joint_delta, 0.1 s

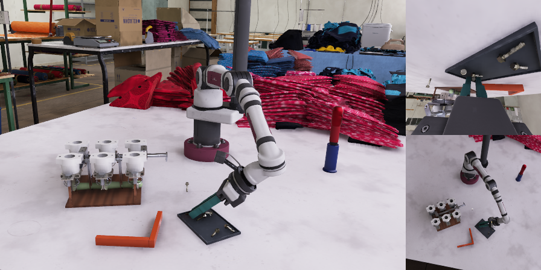R joints -40 79 47 -72 104 -77, 443 175 18, 12 -74 -67, 99 15 0, 11. Camera 1215 547 495, -87 -40 -30, -43 90 3

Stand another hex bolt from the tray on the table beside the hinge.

R503458538509493516489
